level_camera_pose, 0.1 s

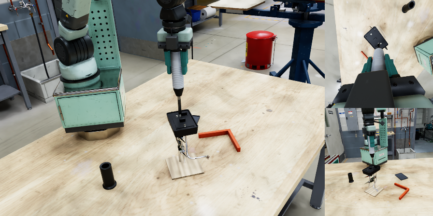R 15 356 872, 0 100 0, -96 0 28, 35. Camera 727, -4 49 87, 100 9 0
R504589468500600500404500528035

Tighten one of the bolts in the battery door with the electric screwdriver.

R504589468500600500404500528000
